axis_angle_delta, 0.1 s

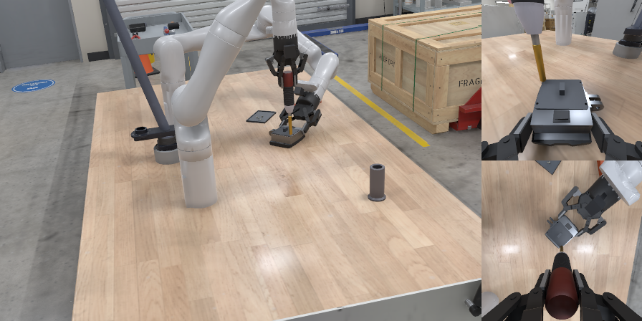R 399 -64 233, 1 1 -100, 100 0 1, 33. L 430 14 34, -64 -61 -46, -69 72 0, 77. Camera -45 -1741 753, 14 90 -41, 98 -20 -9

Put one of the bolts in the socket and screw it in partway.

right position: 0.0 0.1 2.3; rotation: -0.78 0.62 -0.08 0.4; gripper: 2.4
left position: -0.1 0.0 -0.3; rotation: 0.81 -0.17 0.56 0.3; gripper: 6.9
